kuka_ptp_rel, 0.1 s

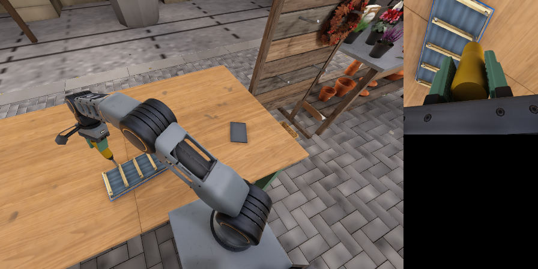R joints -35 51 60 16 72 74, 509 378 219, -19 19 -96, 70 72 0, 36. Torso joints 513. Base. Camera 9 138 773, 56 -23 -79, -38 -92 0

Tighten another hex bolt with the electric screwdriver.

PTP_REL {A1 -0.58, A2 0.25, A3 -1.50, A4 -0.06, A5 1.07, A6 0.91}
GRIP(25.9)
